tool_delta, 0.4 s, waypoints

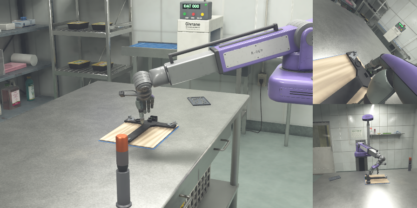R -64 579 1778, 5 99 12, -2 -12 99, 91, tips 15 -5 122, 21 100 120, 4 101 123, -12 102 119, -28 99 99. Base. Camera 652, 0 28 96, 100 1 0

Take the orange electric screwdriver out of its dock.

R480411483487494450501t500499500i500500500m500500500r500500500 B500500500
